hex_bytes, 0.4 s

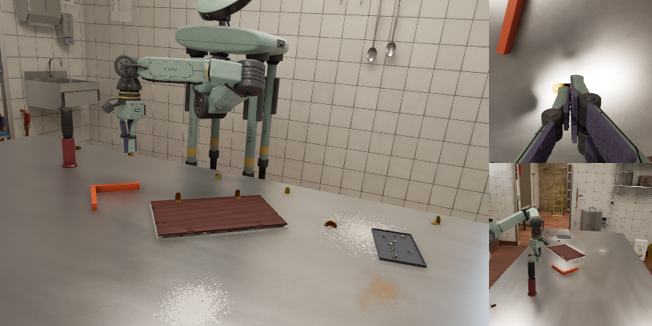R -335 306 1099, 2 100 -6, -73 5 69, 0. Base. Camera 403, 2 29 96, 100 -8 0

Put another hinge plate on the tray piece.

97C47A84083A83D46FFF7800800800
